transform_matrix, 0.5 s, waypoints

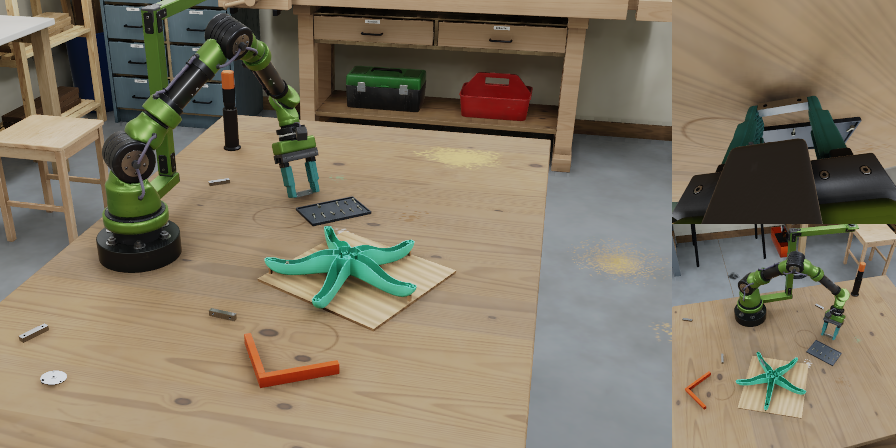R 250 351 23, 27 -27 -93, 70 71 0, 51. Camera 789 -1380 809, -23 87 -44, 97 25 -1
matrix: -0.660 0.702 0.269 0.250 0.649 0.713 -0.267 0.351 -0.379 -0.001 -0.925 0.023; gripper: 0.051

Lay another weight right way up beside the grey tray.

matrix: -0.524 0.701 0.484 0.247 0.515 0.713 -0.475 0.353 -0.678 0.000 -0.735 0.024; gripper: 0.045
